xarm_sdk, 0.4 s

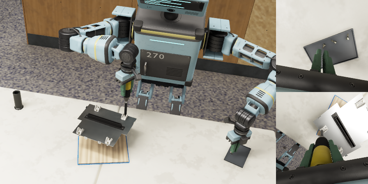R 404 -147 281, 0 0 -100, 82 -58 0, 35. L 424 405 43, 0 -2 -100, -57 82 -1, 6. Base. Camera 1718 47 1291, -79 -9 -60, -16 98 7
right.set_servo_cartesian([404.5, -147.3, 281.1, -179.9, 0.0, 54.8])
right.set_gripper_position(272)
left.set_servo_cartesian([423.7, 405.0, 43.3, -179.2, -0.5, -145.1])
left.set_gripper_position(49)
base.move(0.0, 0.0, 0.0)

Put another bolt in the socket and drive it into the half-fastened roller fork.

right.set_servo_cartesian([404.7, -147.4, 279.8, -179.7, 0.0, 54.8])
right.set_gripper_position(195)
left.set_servo_cartesian([422.3, 405.6, 42.9, -179.8, -0.1, -154.0])
left.set_gripper_position(63)
base.move(0.0, -0.2, 0.0)
